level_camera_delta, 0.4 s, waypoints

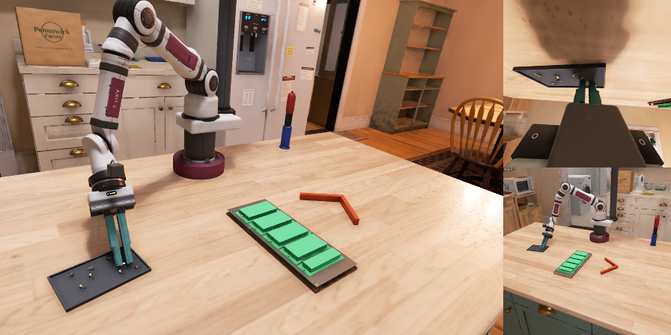R -206 413 474, 38 70 -61, 85 0 53, 6. Camera 431, 4 39 92, 100 -9 0

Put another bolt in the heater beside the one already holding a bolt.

R501496500500500500494
